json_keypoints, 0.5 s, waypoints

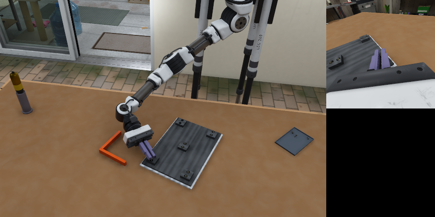R 896 -278 808, 70 66 -29, 71 -70 9, 6. Base. Camera 1622 -109 1671, -76 -13 -64, -17 98 1
{"arm": {"points": [812.6, -356.7, 842.3, 886.8, -268.5, 806.6, 905.1, -286.8, 809.1]}, "base": [0.0, 0.0, 0.000]}

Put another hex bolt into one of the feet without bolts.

{"arm": {"points": [812.6, -356.8, 836.7, 888.8, -270.6, 801.1, 902.9, -284.7, 802.9]}, "base": [0.0, -0.1, 0.000]}
